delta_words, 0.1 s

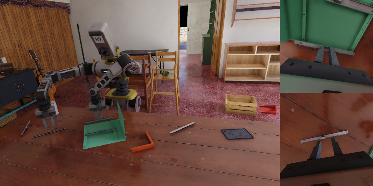R -643 595 1022, 0 100 -1, 89 0 45, 34. L -328 612 1109, 1 100 0, -97 1 -26, 17. Base. Camera 1417, -2 37 93, 100 6 0

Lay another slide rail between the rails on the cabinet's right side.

R right 0 L down 3 tipaway 0 close 16
